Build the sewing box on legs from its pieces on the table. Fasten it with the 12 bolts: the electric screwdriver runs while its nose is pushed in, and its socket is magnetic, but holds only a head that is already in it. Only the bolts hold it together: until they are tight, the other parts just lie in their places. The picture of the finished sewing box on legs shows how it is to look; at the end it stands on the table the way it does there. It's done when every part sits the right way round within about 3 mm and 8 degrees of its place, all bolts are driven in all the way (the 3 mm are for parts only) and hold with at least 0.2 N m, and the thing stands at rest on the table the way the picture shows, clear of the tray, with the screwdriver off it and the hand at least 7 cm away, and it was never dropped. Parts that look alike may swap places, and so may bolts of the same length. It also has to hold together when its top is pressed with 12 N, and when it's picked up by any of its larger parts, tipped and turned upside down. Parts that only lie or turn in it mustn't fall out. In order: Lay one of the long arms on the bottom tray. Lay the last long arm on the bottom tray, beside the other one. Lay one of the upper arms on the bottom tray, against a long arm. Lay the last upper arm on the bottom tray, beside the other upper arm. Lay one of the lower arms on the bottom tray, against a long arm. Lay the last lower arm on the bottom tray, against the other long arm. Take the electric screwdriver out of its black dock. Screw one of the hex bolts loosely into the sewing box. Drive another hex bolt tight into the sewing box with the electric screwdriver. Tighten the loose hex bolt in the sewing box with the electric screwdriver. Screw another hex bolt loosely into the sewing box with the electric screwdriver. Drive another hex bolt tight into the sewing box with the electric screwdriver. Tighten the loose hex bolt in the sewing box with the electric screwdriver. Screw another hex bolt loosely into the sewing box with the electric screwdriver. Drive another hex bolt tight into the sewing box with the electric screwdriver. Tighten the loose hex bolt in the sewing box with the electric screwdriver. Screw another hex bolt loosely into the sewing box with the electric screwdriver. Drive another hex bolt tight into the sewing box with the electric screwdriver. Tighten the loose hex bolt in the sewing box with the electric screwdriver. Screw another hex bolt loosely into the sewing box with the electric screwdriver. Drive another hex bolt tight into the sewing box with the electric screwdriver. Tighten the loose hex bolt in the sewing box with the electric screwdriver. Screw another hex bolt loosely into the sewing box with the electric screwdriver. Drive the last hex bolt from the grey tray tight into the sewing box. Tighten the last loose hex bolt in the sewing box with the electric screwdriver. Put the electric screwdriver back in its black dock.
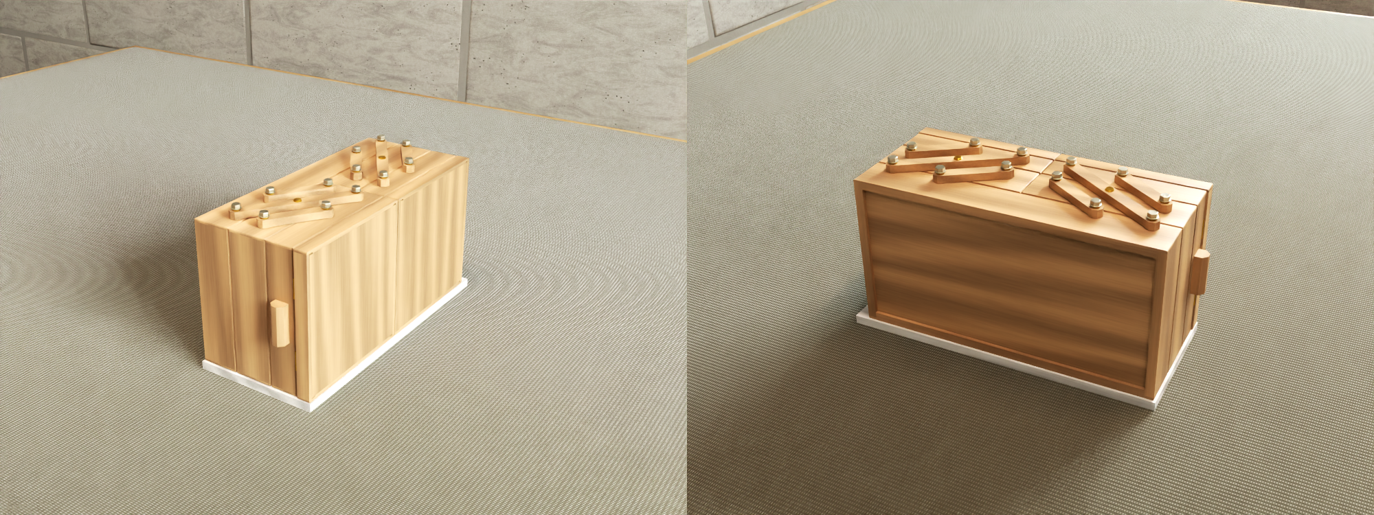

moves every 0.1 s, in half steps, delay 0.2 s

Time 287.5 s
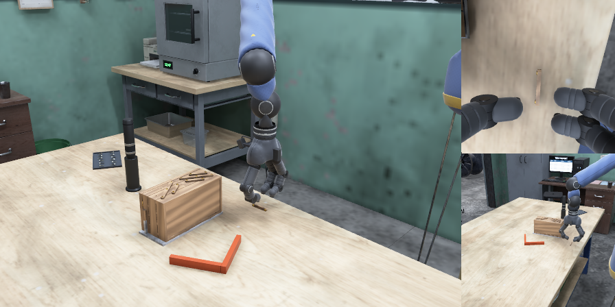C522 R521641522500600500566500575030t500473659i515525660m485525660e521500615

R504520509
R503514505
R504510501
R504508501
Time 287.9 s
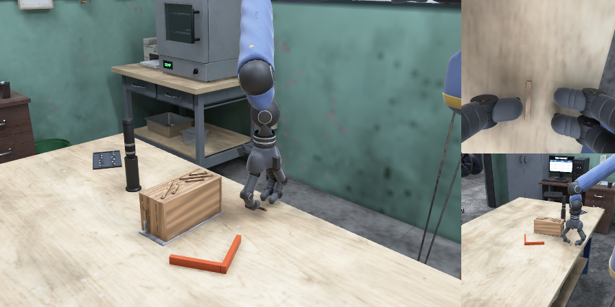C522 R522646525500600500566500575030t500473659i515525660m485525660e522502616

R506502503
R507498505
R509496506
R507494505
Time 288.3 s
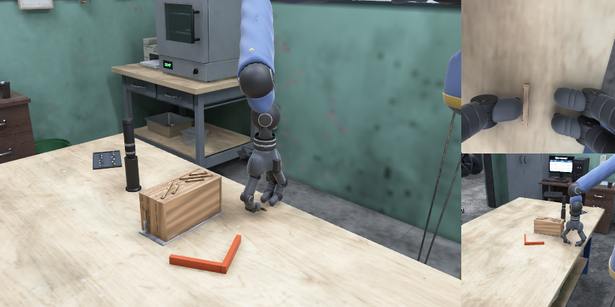C522 R522647525500600500566500575030t500473659i515525660m485525660e522503616

R507494505
R507494505
R507494505
R506492503
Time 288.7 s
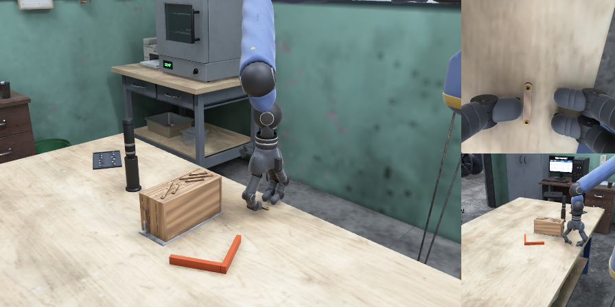C522 R524647527500600500566500575030t500473659i515525660m485525660e523503618

R504488501
R503480496
R502470490e498484500
R501462482
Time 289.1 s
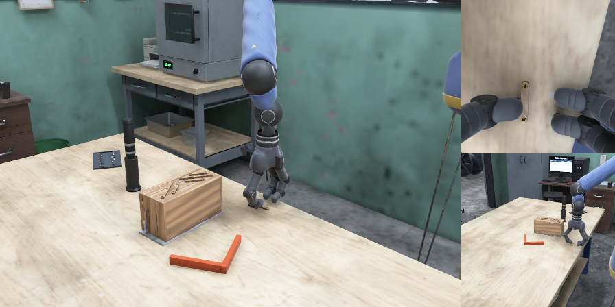C522 R524645527500600500566500575030t500473659i515525660m485525660e523502619

R502462478
R502466478
R502478488
hold
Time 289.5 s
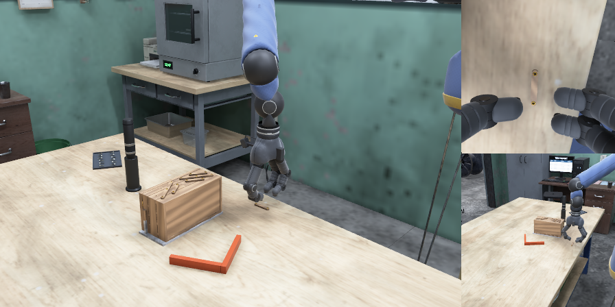C522 R524637523500600500566500575030t500473659i515525660m485525660e522499617

hold
hold
hold
hold
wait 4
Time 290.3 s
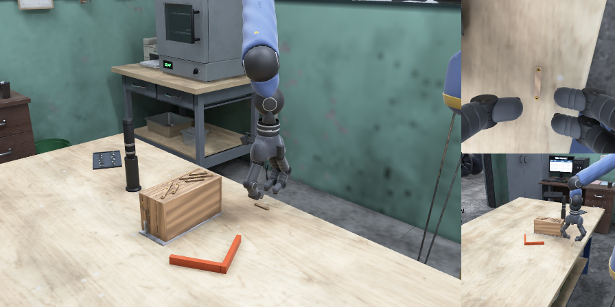C522 R524637523500600500566500575030t500473659i515525660m485525660e522498617

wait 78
R502502500t500507499i500495500m500495500
R495520503502500498500
R490534508503500496500t500506500
R490534508503500496500i500495500m500495500
R495526505502500498500t500502500
R502520502t500498500i500499500m500500501
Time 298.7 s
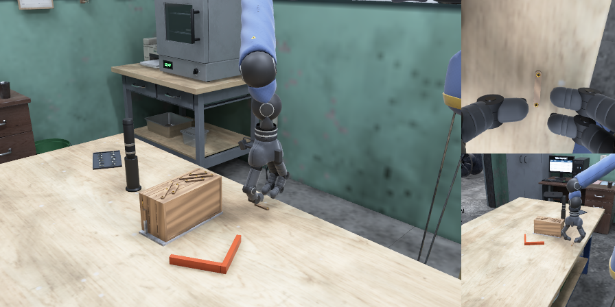C522 R522643524502600502566497575018t500480659i515520660m485520660e521501615

R504514501t500501499i500499500m500499500
R502508500t500503499i500497499m500497499e499502496
R502504498i500497499
Rt500503499i500497499
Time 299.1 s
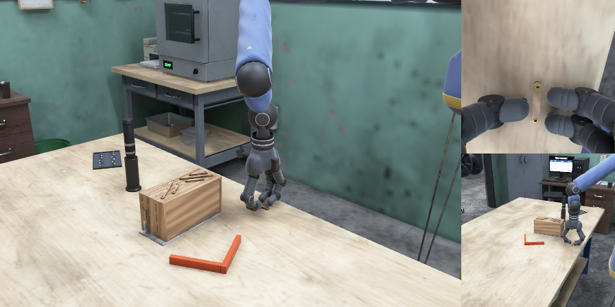C522 R522647524503600503566496575016t500480658i515518660m485518660e520502613

Rt500499501i500501501m500501501
Rt500499501
R502498500
hold
hold
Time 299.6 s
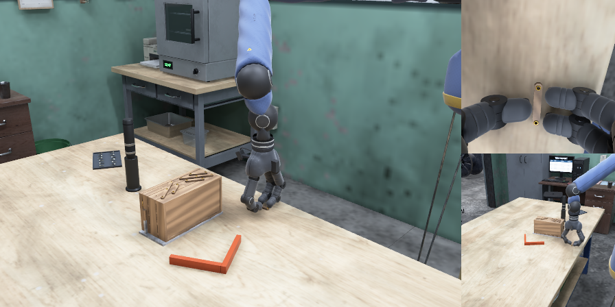C522 R522647524502600502566497575012t500482658i515517660m485517660e520502613

hold
Rt500499501
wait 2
Rt500505501i500495500m500495500
Rt500505500
Ri500495500m500495500
Rt500504500i500495500m500495500
Ri500495500m500495500
Rt500500499i500499499m500499499
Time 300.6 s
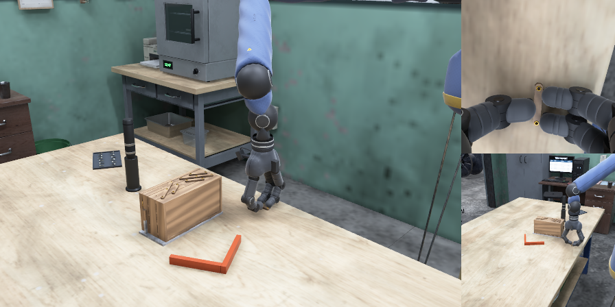C522 R522647524502600502566497575003t500487658i515512660m485512660e520502613

Rt500501498i500498498m500498498
hold
Rt500503499i500497499m500497499
hold
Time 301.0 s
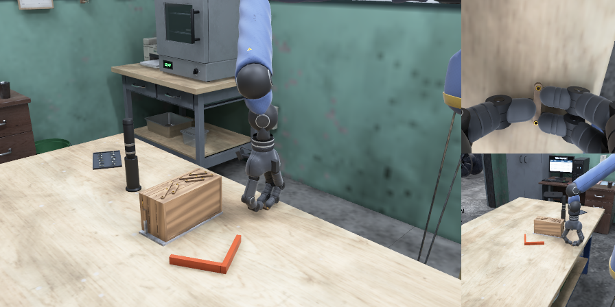C522 R522647524502600502566497575002t500486658i515511660m485511660e520502613

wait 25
R502496498
R502494498
hold
R502492500t500504498
R502482500i500497499m500497499
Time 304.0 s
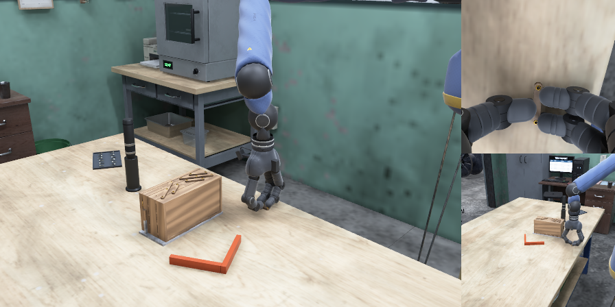C522 R522647524502600503566497575001t500486659i515510660m485510660e520502613

R502468498500504500500
R502448498500510498500
R502430498500514498500
R502414498500520498500m500497498e512466525
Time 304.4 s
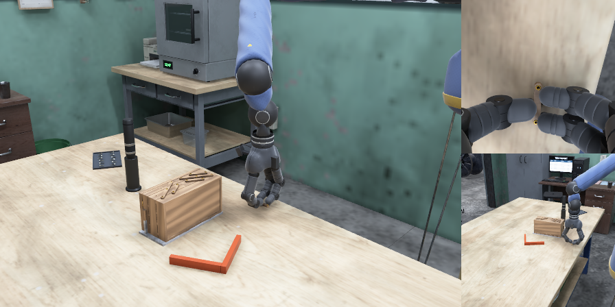C522 R522642524502600502568497574001t500487659i515510660m485510660e521500615

R501404496501524496500
R491402492501526494500
R478410490501528494500
R455420477501532494500e497470493
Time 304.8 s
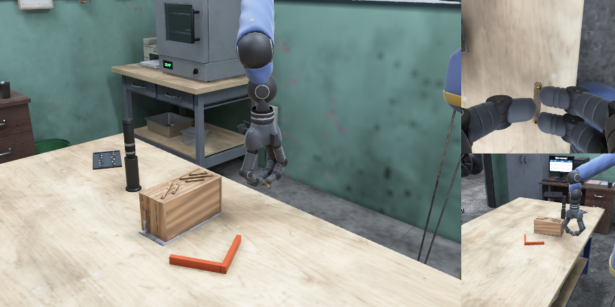C522 R521621524505600501580495560001t500487659i515510660m485510660e524492621

R437436468503532494500
R424458461503530494500
R419478456503528494500e477490451
R416490458503526494500
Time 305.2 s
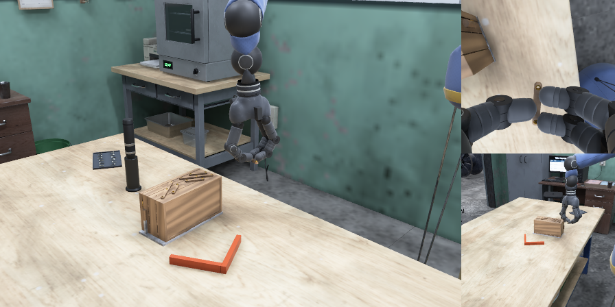C522 R510608519509600500590492542001t500487659i515510660m485510660e522487616

R414494457503524496500
R415494456500524498500e475496436
R415496456502524498500
R415496456502524498500
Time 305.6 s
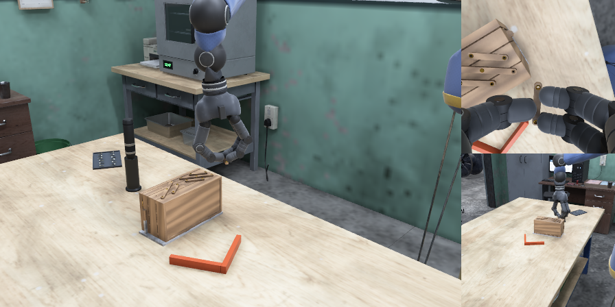C522 R489607508514599499597486521001t500487659i515510660m485510660e516485603

R415498456502524498500e476500420
R415500456502524498500e478484410
R417500456502524498500
R424506459502524498500t500504497
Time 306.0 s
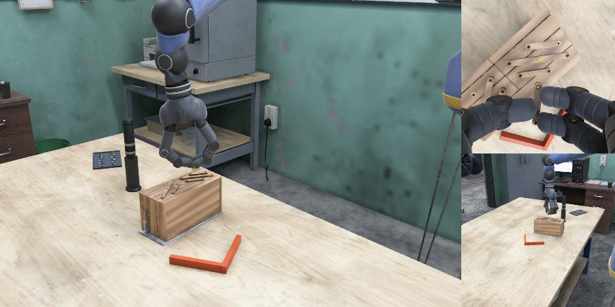C522 R472607500517599499598483506001t500487659i515510660m485510660e511484585

R440518471502520498500
R468528484502512500500e491522450
R493530497502506502500
R504516501
